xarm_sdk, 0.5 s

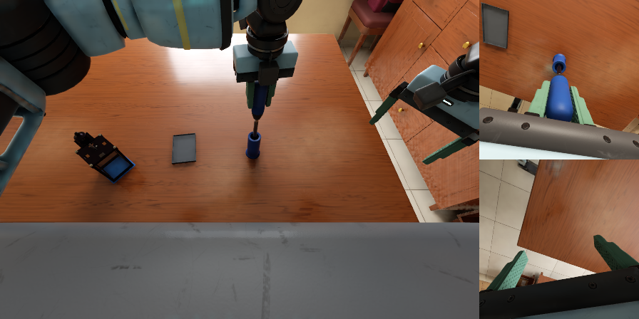R 409 -329 991, 0 0 -100, 81 58 0, 110. L 516 -45 986, -1 1 -100, 17 -99 -1, 31. Base. Head 0 60. Camera 177 0 1302, 50 0 -87, 0 -100 0
right.set_servo_cartesian([409.2, -329.3, 991.3, 179.9, -0.3, 125.6])
right.set_gripper_position(849)
left.set_servo_cartesian([516.5, -45.1, 986.3, -179.5, 0.6, 9.7])
left.set_gripper_position(242)
base.move(0.0, 0.0, 0.0)
head.move(0.0, 60.0)

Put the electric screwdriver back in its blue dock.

right.set_servo_cartesian([409.2, -329.3, 992.4, 179.9, -0.2, 125.6])
left.set_servo_cartesian([515.4, -45.1, 947.7, -179.6, 0.6, 9.7])
left.set_gripper_position(0)
base.move(0.0, 0.1, 0.0)
head.move(-0.2, 59.9)
